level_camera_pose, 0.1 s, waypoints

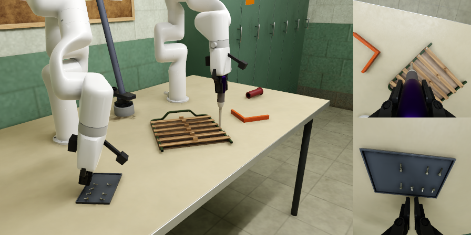R -271 458 713, -26 97 3, 3 4 -100, 8. L 172 309 1116, 8 100 -6, -54 -1 -84, 36. Camera 512, -1 37 93, 100 2 0
R432615428474597503503504400008 L543577529508600494446499416036

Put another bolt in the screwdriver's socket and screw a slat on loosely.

R432615428474597503504504400009 L543577529508600494446499416000
